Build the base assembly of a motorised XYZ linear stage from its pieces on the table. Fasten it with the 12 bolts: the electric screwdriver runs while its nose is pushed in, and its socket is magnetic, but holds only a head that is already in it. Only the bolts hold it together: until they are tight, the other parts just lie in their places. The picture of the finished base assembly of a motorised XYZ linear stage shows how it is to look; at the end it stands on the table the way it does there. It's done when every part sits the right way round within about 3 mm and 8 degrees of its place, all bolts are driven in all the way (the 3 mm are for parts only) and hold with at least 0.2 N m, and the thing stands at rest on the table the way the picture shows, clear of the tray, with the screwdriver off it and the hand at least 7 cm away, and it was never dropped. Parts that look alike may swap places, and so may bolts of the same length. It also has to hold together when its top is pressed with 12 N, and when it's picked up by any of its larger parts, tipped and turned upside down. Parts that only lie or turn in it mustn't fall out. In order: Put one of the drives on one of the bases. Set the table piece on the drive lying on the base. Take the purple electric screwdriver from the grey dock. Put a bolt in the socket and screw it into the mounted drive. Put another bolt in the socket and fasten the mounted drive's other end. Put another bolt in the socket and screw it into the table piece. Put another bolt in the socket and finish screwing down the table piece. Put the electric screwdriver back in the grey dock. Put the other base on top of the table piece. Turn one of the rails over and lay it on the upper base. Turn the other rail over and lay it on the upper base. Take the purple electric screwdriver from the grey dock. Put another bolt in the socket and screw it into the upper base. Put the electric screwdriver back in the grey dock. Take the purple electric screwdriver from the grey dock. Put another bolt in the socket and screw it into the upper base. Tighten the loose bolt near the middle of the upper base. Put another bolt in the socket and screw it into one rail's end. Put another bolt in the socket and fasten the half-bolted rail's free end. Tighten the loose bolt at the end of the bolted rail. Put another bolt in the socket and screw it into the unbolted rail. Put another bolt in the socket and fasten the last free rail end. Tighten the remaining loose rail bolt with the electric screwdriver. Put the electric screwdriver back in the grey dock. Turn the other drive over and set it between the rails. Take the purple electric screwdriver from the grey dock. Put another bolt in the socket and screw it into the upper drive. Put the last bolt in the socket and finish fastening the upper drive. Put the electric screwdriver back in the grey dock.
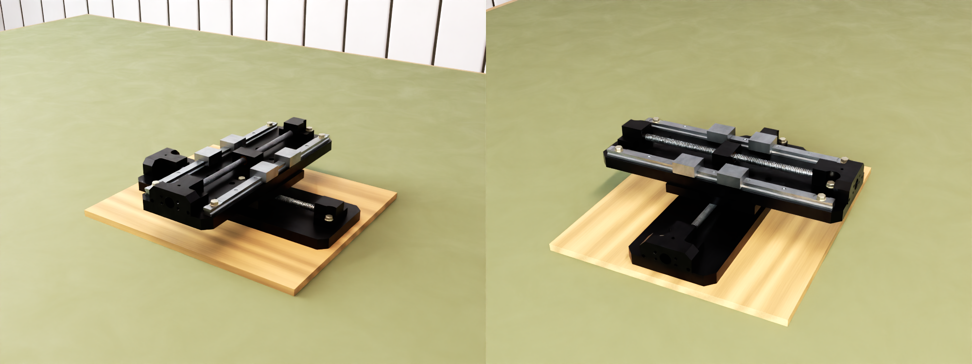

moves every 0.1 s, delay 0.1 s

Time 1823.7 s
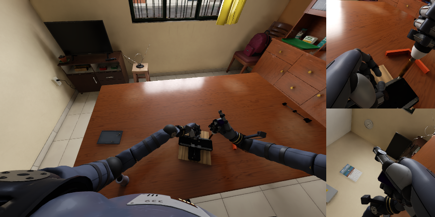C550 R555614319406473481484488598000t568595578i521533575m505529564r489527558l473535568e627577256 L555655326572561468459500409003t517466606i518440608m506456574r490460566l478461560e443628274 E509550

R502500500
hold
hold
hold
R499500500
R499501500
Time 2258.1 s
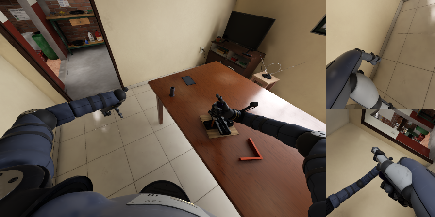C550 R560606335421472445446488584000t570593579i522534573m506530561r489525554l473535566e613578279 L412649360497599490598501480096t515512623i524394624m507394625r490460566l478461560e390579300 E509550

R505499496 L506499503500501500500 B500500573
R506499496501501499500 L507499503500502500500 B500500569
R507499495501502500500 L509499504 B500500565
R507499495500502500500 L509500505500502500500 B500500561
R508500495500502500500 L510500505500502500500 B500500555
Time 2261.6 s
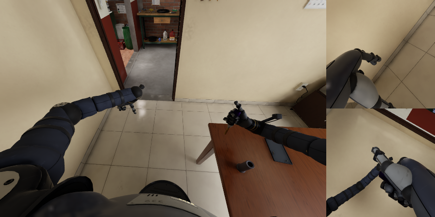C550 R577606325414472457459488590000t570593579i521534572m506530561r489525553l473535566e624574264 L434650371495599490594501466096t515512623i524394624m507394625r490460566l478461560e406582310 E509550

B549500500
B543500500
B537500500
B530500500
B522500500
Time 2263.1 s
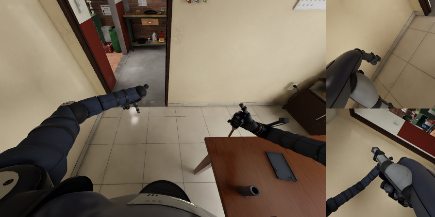C550 R581606321413472461462488592000t570593579i521534572m506530561r489525553l473535566e628573258 L440650374495599490592501462096t515512623i524394624m507394625r490460566l478461560e413583314 E509550

R509500490500503500500 L516500505500503500500 B500500446
R510500491500503500500 L516500504500503500500 B500500440
R510500491500502500500 L515499503500502501500 B500500435
R509499491500502500500 L514499503500502500500 B500500430
R507499491501502499500 L512499503500503500500 B500500426
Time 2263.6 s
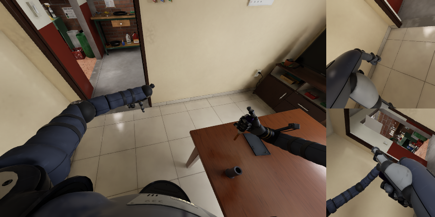C550 R587606316410472466468488594000t570593579i521534572m506530561r489525553l473535566e630571254 L450650377494599491590501457096t515512623i524394624m507394625r490460566l478461560e418584315 E509550

R506499492501502499500 L511500502 B500500423
R506499493500502500500 L509500502501502500500 B500500420
R505499495500502500500 L508500502 B500500418
R504499495 L507499501500501500500e505497504 B500500416
R503499495e502497498 L506499501500501500500 B500500415
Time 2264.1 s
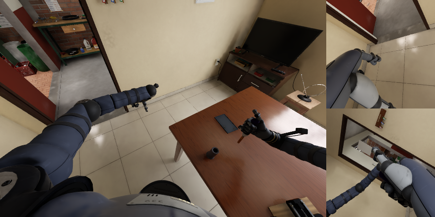C550 R590606313409472469472488595000t570593579i521534572m506530561r489525553l473535566e631570250 L455650378494599491588501453096t515512623i524394624m507394625r490460566l478461560e423584317 E509550

R502499496500501500500 L504499501 B500500414
L503500500 B500500414
B500500415
R499499500 L499500499 B500500417
R498499501 L496500499 B500500418
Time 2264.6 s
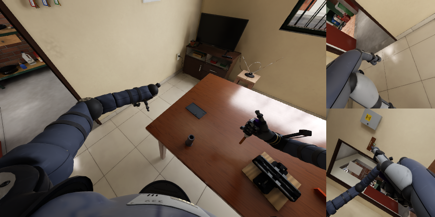C550 R591606312409472470473488595000t570593579i522534572m506530561r489525553l473535566e632569249 L457649379494599491588501452096t515512623i524394624m507394625r490460566l478461560e424583318 E509550

R497499502500499499500 L495500498 B500500421
R496499503 L494500498500499500500 B500500424
R495499504501498499500 L492499498 B500500428
R494499505 L491499498500498500500 B500500432
R493499506500498500500 L489500497500498500500 B500500437
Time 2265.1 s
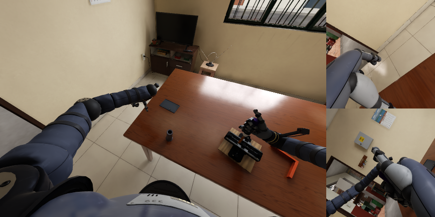C550 R590606313409472469471488595000t570593579i522534572m506530561r489525553l473535566e631569251 L455649378494599491588501453096t515512623i524394624m507394625r490460566l478461560e422583317 E509550

R492499507500498500500 L488500496500498500500 B500500443
R491499508500498500500 L486500496500498500500 B500500448
R490499508500498499500 L485500496500497500500 B500500454
R490499508500497499500 L485500496500497500500 B500500460
R489499509500497499500 L484500495500497500500 B500500467
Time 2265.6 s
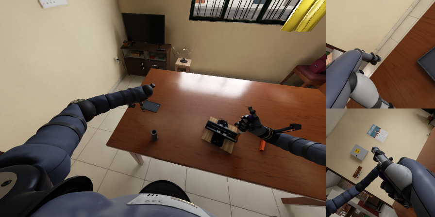C550 R586606317410472466468488594000t570593579i522534572m506530561r489525553l473535566e630571255 L449649376494599491590502457096t515512623i524394624m507394625r490460566l478461560e417583316 E509550

R489500510500497500500 L483500495500497499500 B500500474
R488499510500497500500 L482500494500497499500 B500500481
R487499510500497499500 L482500494500497500500 B500500489
R487499510501497499500 L481500494500497500500
R488499509501497500500 L482500494500497500500
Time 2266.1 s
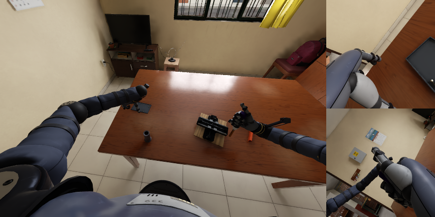C550 R581606321412472461463488592000t570593579i522534572m506530561r489525553l473535566e627572260 L441649374495599491592501462096t515512623i524394624m507394625r490460566l478461560e410583313 E509550

R490499507500497500500 L486500495
R494499504 L492500496500499500500e494496499
L497500498500499500500
R500500500
hold
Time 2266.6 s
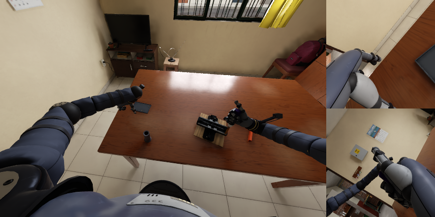C550 R577605325414472457459488590000t570593579i522534572m506530561r489525553l473535566e625574264 L434649371495599491594501465096t515512623i524394624m507394625r490460566l478461560e406582311 E509550

hold
hold
hold
hold
hold
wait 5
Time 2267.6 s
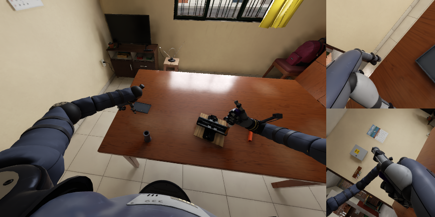C550 R577606325414472457459488590000t570593579i522534572m506530561r489525553l473535566e625574265 L434649371495599490594501466096t515512623i524394624m507394625r490460566l478461560e406582311 E509550

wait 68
R499499500 L499499500
R489492500 L485495502
R476483500501501500500 L467489504
R462484498 L456486501
R452492497501502500500 L453488495
R448498498501502500500 L457492485
